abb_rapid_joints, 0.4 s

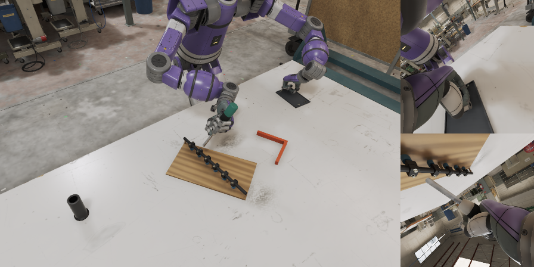R joints 92 54 -85 104 -20 -98 -12, 577 -409 963, 16 -95 27, 94 6 -33, 0, tips 35 64 103, 20 37 68, 5 37 68, -9 34 61. L joints 92 45 -80 90 98 -105 -131, 396 223 759, -2 0 -100, 100 3 -2, 0, tips 18 -42 106, 19 -52 107, 7 -43 70, -10 -40 62. Torso joints 369. Base. Camera 1149 -800 1596, -61 39 -69, 53 85 1
T_ROB_R: MoveAbsJ [92.3,53.9,-85.0,104.3,-19.9,-98.2,-12.0], vmax, fine, tool0;
T_ROB_R: g_MoveTo 0.0;
T_ROB_R: Set_thumb [35.3,63.7,102.7];
T_ROB_R: Set_index [20.0,37.4,68.0];
T_ROB_R: Set_middle [5.2,36.5,67.5];
T_ROB_R: Set_ring [-9.5,34.3,61.1];
T_ROB_L: MoveAbsJ [91.5,44.8,-80.3,90.1,97.6,-105.3,-131.4], vmax, fine, tool0;
T_ROB_L: g_MoveTo 0.0;
T_ROB_L: Set_thumb [17.5,-41.9,106.2];
T_ROB_L: Set_index [19.1,-52.3,107.3];
T_ROB_L: Set_middle [6.5,-43.3,70.4];
T_ROB_L: Set_ring [-10.1,-40.4,62.3];
Set_torso [369.2];
Set_base [0.0,0.0,0.0];

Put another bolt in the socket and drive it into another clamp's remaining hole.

T_ROB_R: MoveAbsJ [92.1,53.9,-85.0,104.2,-19.7,-98.1,-11.7], vmax, fine, tool0;
T_ROB_R: Set_thumb [34.2,64.5,102.0];
T_ROB_R: Set_index [21.5,46.4,57.1];
T_ROB_R: Set_middle [6.2,44.5,59.5];
T_ROB_R: Set_ring [-10.0,44.1,53.8];
T_ROB_L: MoveAbsJ [92.8,45.5,-81.2,91.2,98.8,-105.2,-130.9], vmax, fine, tool0;
T_ROB_L: Set_thumb [18.3,-47.4,103.0];
T_ROB_L: Set_index [20.1,-47.1,104.5];
T_ROB_L: Set_middle [6.6,-43.4,66.2];
T_ROB_L: Set_ring [-10.1,-41.5,57.2];
Set_torso [371.7];
Set_base [0.1,0.2,0.0];
